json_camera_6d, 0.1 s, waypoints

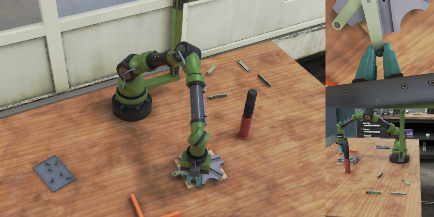R 106 248 1542, -3 71 70, 99 13 -9, 17. Camera 1290, 3 -73 -68
{"arm": {"position": [0.106, 0.248, 1.542], "rotation": [0.152, -0.692, 0.706, 0.988, 0.125, -0.090], "gripper": 0.017}}

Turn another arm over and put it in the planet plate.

{"arm": {"position": [0.125, 0.266, 1.544], "rotation": [0.140, -0.691, 0.709, 0.990, 0.111, -0.087], "gripper": 0.008}}
